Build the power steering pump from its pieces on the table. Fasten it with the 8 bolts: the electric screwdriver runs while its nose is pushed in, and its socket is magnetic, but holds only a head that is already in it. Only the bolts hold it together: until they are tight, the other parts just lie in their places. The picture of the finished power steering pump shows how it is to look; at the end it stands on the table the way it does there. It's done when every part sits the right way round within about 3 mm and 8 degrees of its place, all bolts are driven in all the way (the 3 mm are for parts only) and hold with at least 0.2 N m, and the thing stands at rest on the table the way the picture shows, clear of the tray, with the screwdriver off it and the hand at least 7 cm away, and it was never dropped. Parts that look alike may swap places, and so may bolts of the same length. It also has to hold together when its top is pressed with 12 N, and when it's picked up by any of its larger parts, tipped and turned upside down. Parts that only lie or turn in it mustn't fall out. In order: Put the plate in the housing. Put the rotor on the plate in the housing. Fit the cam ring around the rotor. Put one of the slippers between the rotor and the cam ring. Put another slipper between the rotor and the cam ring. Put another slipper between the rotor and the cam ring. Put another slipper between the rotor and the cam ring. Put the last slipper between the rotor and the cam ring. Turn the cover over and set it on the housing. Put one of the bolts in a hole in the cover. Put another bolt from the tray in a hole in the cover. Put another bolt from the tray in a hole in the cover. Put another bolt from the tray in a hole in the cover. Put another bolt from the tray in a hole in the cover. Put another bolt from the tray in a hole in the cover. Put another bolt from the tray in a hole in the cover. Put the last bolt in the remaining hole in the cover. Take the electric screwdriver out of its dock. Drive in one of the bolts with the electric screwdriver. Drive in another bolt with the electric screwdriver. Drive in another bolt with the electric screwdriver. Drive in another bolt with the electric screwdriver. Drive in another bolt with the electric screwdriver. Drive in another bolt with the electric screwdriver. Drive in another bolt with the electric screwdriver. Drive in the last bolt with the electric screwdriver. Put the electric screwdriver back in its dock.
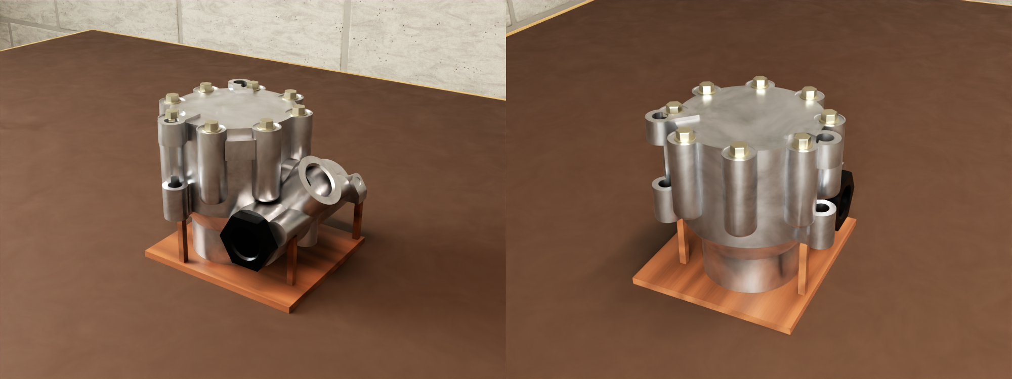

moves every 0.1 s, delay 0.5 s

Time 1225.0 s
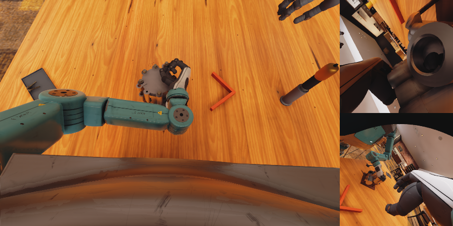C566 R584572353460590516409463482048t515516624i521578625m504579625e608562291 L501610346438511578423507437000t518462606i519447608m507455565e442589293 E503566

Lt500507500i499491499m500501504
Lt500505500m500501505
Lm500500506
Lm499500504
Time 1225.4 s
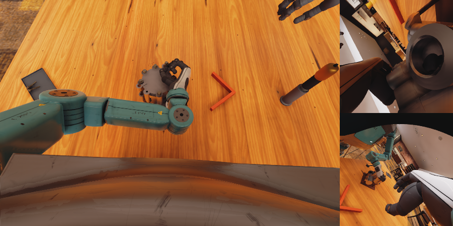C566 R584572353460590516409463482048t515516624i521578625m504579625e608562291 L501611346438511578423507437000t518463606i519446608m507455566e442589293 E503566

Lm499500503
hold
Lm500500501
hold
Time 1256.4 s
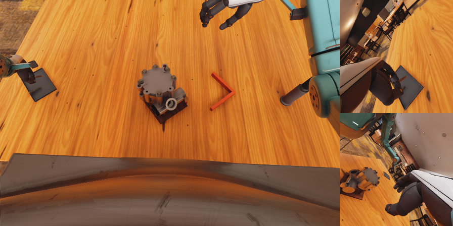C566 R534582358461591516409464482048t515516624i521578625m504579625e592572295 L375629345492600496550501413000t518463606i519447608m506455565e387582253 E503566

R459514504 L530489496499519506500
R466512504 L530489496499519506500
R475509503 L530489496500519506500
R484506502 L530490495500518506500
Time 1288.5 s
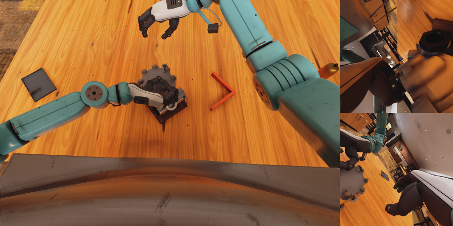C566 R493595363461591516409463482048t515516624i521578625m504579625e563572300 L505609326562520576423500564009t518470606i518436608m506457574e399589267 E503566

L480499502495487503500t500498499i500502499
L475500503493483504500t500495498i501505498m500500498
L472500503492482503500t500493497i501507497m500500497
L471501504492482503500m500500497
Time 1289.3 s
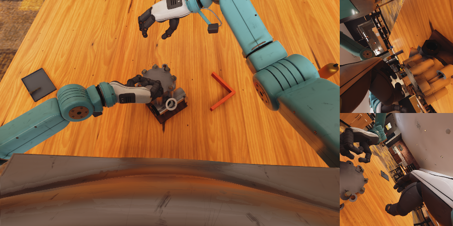C566 R493595363461591516409463482048t515516624i521578625m504579625e563572300 L489606327533536587406501535004t518467605i518439607m506457573e393588255 E503566

L473503504491482500500
L473503504491482500500
L473503504492482499500e517511489
L473504504492482498500
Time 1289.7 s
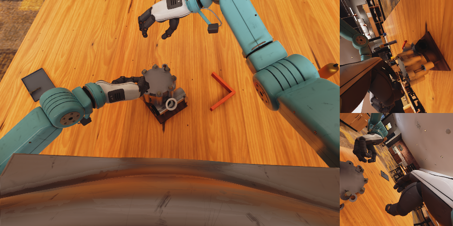C566 R493595363461591516409463482048t515516624i521578625m504579625e563572300 L476607329509547588400501510003t518466606i518439608m507457573e397593243 E503566

L473503505492482498500
L473503505492483498500
L472504504492483497500
L472505504492482496500
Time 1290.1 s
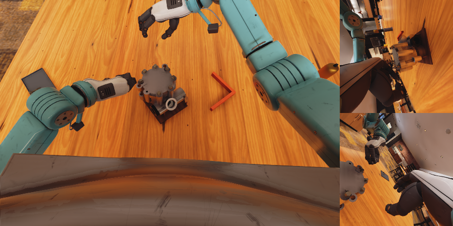C566 R493595363461591516409463482048t515516624i521578625m504579625e563572300 L463608330488557581401501484005t518467606i518439608m507457574e402597236 E503566

L471505505493482496500e514507502
L471505505493482496500
L471505505493482495500
L471505505494483495500
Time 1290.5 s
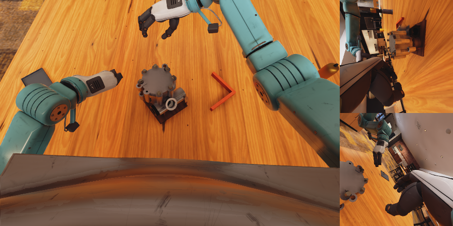C566 R493594363461591516409463482048t515516624i521578625m504579625e563572300 L451610332471567568408501460005t518467606i518439608m507457574e407600234 E503566

L471505505494483495500
L472505505494482494500
L472506506495482494500
L471506506496483494500
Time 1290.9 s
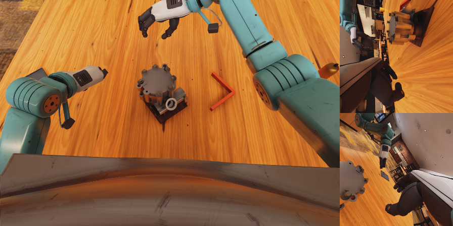C566 R493594363461591516409463482048t515516624i521578625m504579625e563572300 L438613333460576551422501437005t518467606i518439608m507457574e412603234 E503566

L471506505496483493500
L471507504496482492500
L470507505497482492500e508502511
L470507505497483493500
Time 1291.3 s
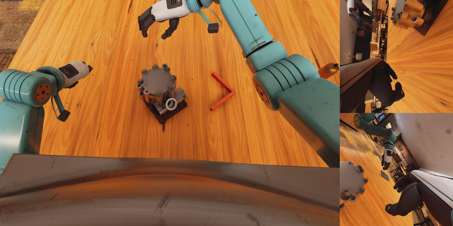C566 R493594363461591516409463482048t515516624i521578625m504579625e564572300 L426615334456584533441501419005t518467606i518439608m507457574e415604238 E503566

L470507505497483493500
L470508504498482492500
L470508504499482492500
L470508504500483492500
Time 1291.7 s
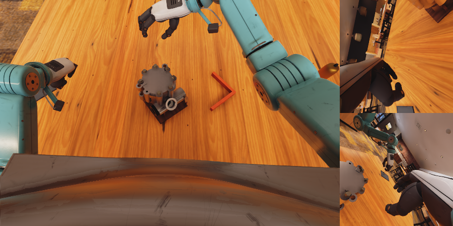C566 R493594363461591516409463482048t515516624i521578625m504579625e564572300 L414619336459590517463501407005t518467606i518439608m507457574e417605242 E503566

L470509504500483492500
L470509504500482492500
L470510503501482492500
L470510503502483492500
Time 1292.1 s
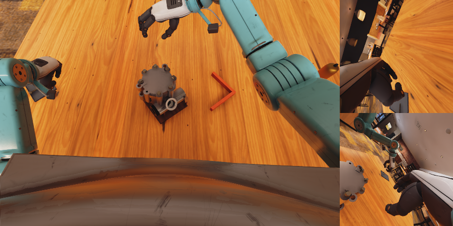C566 R493595363461591516409463482048t515516624i521578625m504579625e563572300 L401622337468595505488501401005t518467606i518439608m507457574e419606247 E503566

L471511503502483492500
L471512503502483493500
L471513502503482493500
L472513502504482493500
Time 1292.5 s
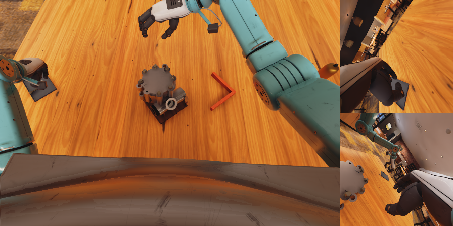C566 R493595363461591516409463482048t515516624i521578625m504579625e563572300 L389626339479598498514501401005t518467606i518439608m507457574e419605252 E503566

L473514502504483493500
L474515502504483494500
L477517501504484495500
L481517501504487495500
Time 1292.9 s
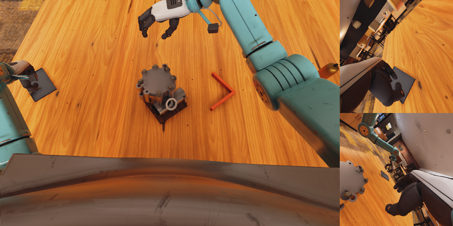C566 R493595363461591516409463482048t515516624i521578625m504579625e563572300 L377631340492600497538500407005t518467606i518439608m507457574e419604256 E503566

L486516501503490496500
L489513501503493498500
L494510500502496500500
L498507500501498500500
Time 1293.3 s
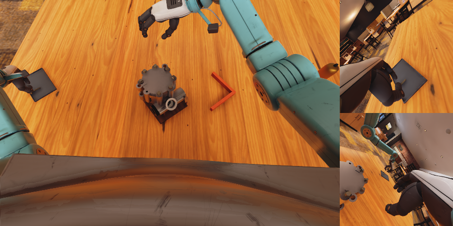C566 R493595363461591516409463482048t515516624i521578625m504579625e563572300 L366637341503600502560500420005t518467606i518439608m507457574e418603261 E503566

L500504500
hold
hold
hold
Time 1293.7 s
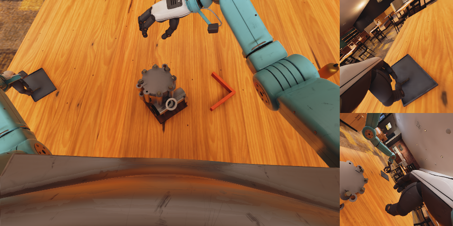C566 R493595363461591516409463482048t515516624i521578625m504579625e564572300 L361644341507599507570500428005t518467606i518439608m507457574e418602264 E503566

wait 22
L500503500
L500505500
L501509500499499500500
L501512500
L501510501500499500500
